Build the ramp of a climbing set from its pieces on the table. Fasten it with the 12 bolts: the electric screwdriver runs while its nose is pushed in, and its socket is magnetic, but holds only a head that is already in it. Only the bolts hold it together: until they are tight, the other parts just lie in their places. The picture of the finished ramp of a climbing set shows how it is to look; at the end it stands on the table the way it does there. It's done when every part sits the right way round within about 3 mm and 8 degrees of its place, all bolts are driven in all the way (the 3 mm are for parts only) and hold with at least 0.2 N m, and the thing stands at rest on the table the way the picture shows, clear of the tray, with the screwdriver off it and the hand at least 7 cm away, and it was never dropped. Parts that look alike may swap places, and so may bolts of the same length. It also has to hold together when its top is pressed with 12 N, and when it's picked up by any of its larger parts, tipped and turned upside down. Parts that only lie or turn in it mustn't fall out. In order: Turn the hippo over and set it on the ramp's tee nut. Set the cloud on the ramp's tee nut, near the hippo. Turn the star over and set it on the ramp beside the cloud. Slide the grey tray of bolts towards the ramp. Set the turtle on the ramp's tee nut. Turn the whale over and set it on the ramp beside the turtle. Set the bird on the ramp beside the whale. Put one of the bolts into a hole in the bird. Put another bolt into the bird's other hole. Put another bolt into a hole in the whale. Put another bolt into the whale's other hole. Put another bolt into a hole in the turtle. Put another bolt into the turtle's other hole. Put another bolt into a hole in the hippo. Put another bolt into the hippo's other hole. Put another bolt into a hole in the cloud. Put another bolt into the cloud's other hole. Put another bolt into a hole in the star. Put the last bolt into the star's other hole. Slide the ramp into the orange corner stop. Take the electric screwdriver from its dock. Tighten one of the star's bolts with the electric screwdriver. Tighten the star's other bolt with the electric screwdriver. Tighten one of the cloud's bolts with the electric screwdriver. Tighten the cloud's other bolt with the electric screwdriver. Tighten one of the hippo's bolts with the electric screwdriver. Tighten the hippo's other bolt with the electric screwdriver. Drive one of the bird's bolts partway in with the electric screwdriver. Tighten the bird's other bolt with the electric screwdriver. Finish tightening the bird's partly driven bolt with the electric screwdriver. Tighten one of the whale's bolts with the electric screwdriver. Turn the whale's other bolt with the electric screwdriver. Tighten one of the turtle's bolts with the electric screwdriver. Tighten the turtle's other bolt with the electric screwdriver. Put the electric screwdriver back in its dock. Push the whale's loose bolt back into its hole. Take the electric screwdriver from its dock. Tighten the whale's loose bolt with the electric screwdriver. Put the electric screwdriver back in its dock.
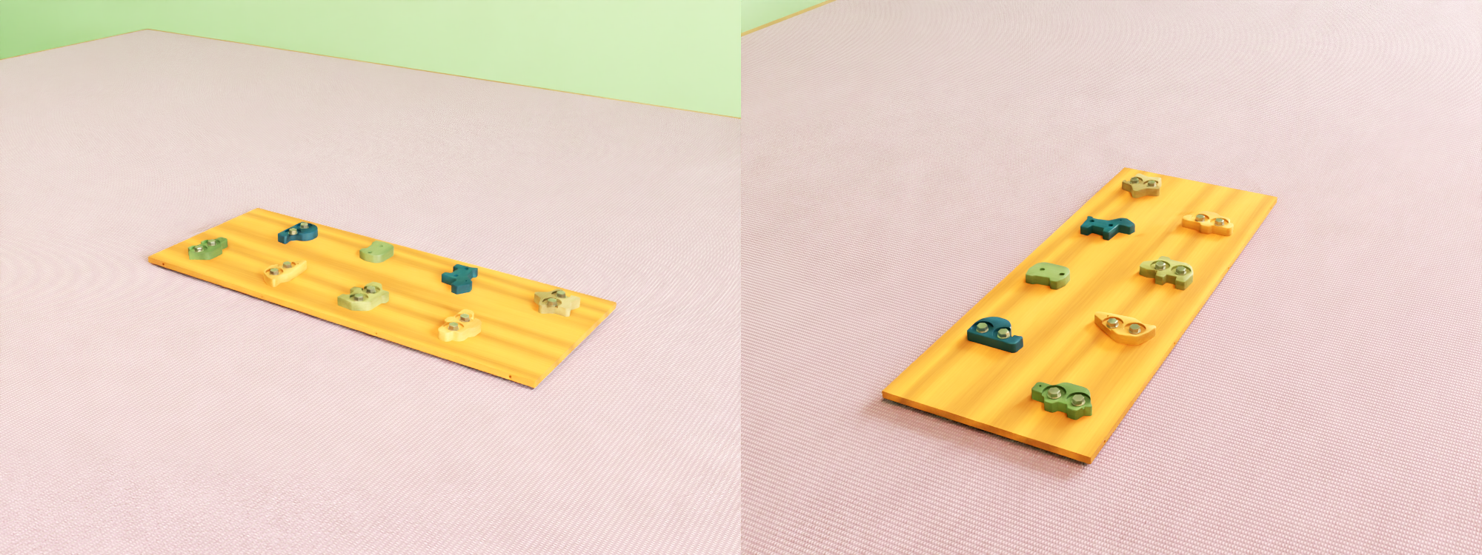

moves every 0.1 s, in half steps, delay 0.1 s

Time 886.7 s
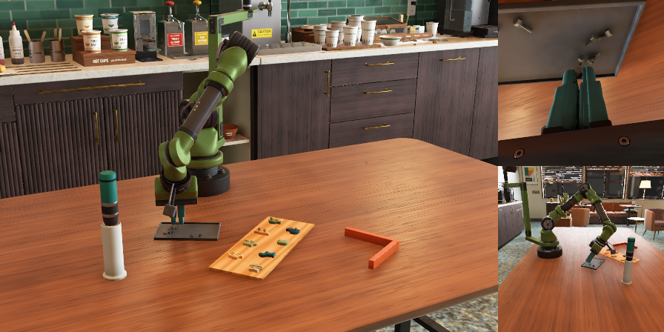C518 R458647603493587549401500486006e495549626

R532502494
R517508497
R503512499
R498512499
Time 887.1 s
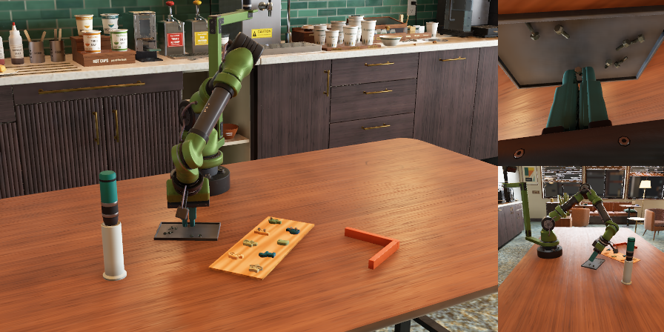C518 R463649602493587549401500486006e496550627

R500508500
R500504500
R500502500500500500511
hold
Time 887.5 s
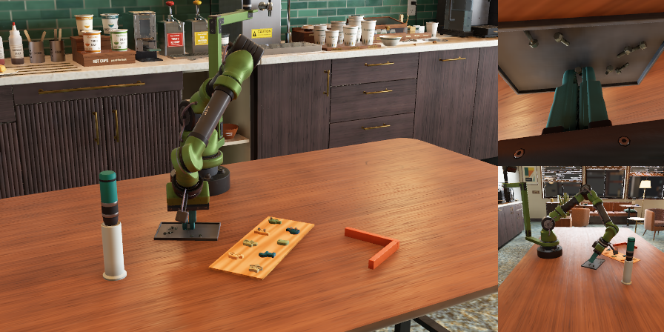C518 R463650602493587549401500486006e496551626

hold
hold
R501500498496500500500
R501502494483500498500
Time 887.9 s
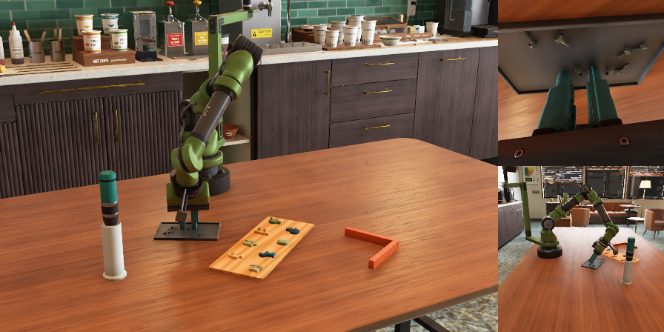C518 R463650602493588548401500486017e497551626

R500502491470500496500
R501502489469500496500
R501504489469500496500
R500504487469500496500
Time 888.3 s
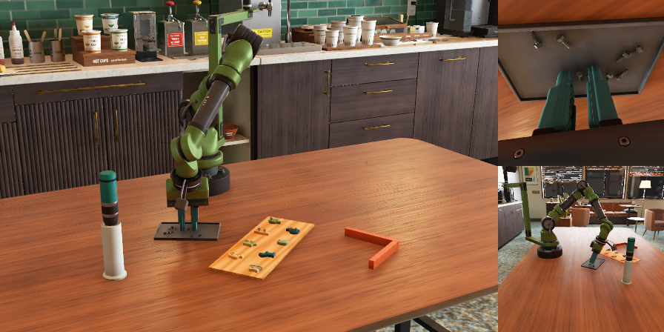C518 R463651600496595530401500487017e496545631

R500502487469500496500
R502502487469500496500
R501500489473500496500
R500500496486500497500
